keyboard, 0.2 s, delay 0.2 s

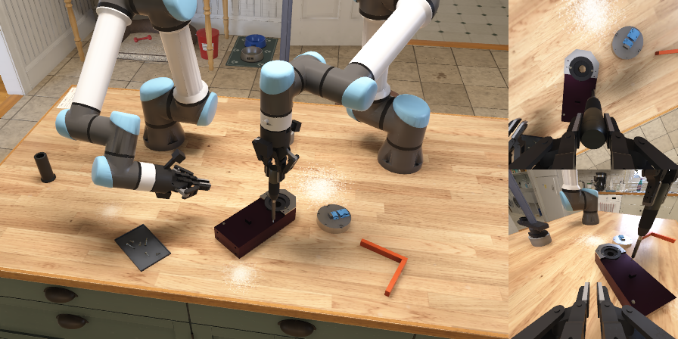R -158 890 1015, 84 44 32, 35 0 -94, 10. L 46 791 953, 0 100 0, 77 0 -63, 30. Camera 1025, -1 64 77, 100 1 0

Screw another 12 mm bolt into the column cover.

L> d1 f1 w1 x30
